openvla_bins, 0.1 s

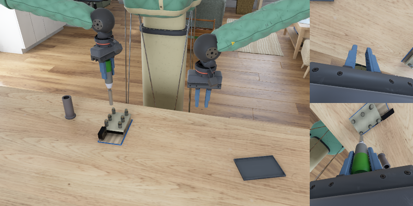R -184 -115 1077, 0 83 55, -56 46 -69, 32. L 166 1 973, 0 83 55, -100 -5 8, 22. Base. Camera 721, 0 -83 -55

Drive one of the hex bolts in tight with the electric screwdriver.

129 129 127 128 128 128 0 128 128 128 128 128 128 50 128 128 128
